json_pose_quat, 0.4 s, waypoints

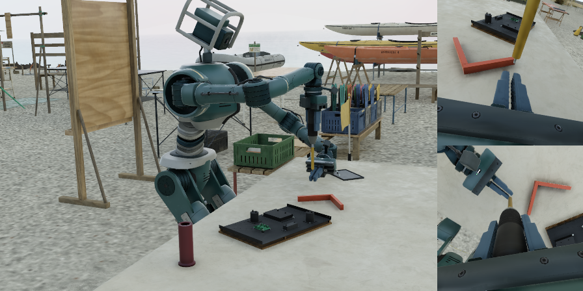R 465 -1 1020, 0 0 -100, 80 -60 0, 36. L 465 10 820, -4 -96 -28, -100 4 0, 5. Base. Camera 1062 -1982 1379, -44 88 -20, 90 44 -3
{"right": {"position": [0.465, -0.001, 1.020], "rotation": [0.001, -0.895, -0.447, -0.001], "gripper": 0.036}, "left": {"position": [0.465, 0.010, 0.820], "rotation": [0.430, 0.554, -0.579, 0.416], "gripper": 0.005}, "base": [0.000, 0.000, 0.000]}

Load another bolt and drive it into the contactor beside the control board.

{"right": {"position": [0.464, -0.005, 1.021], "gripper": 0.000}, "left": {"position": [0.463, 0.011, 0.820], "rotation": [0.425, 0.567, -0.579, 0.404], "gripper": 0.009}}
